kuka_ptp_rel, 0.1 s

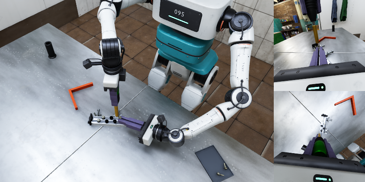R joints 103 -1 -99 44 -74 93 -77, 577 -15 980, 0 0 -100, -85 -53 0, 36. L joints 49 29 -67 61 -32 50 -102, 570 4 833, 17 -97 -18, -99 -17 -1, 5. Torso joints 323. Base. Camera 1000 405 1723, -52 -38 -76, -60 80 1

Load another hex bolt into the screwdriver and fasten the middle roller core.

R: GRIP(0.0)
L: GRIP(0.0)
